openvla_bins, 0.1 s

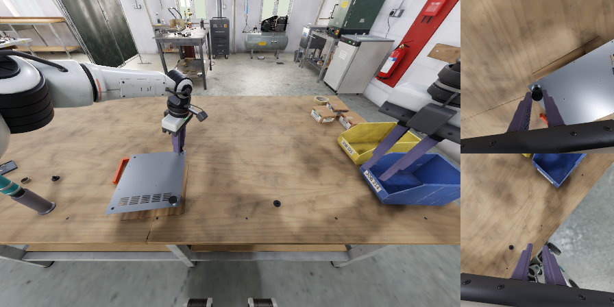R 331 35 343, 1 70 71, 50 61 -61, 24. L -206 -27 617, -24 64 73, -26 68 -69, 26. Base. Head 0 45. Camera 535, 0 -71 -71

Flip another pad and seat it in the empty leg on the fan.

128 128 128 128 128 128 47 128 129 129 128 128 128 41 128 128 128 128 128
